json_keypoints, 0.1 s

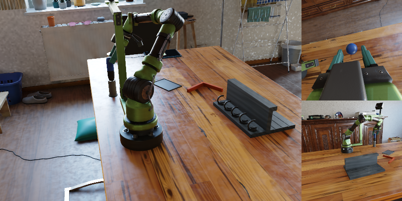R -49 450 959, -53 3 -85, 4 100 1, 58. Camera -171 -1057 1447, 18 88 -44, 97 -22 -4
{"arm": {"points": [14.6, 445.5, 1060.7, -50.4, 410.6, 958.4, -47.2, 488.6, 959.5]}}

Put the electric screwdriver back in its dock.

{"arm": {"points": [50.1, 443.9, 1069.8, -14.8, 408.7, 967.4, -11.8, 486.7, 968.5]}}
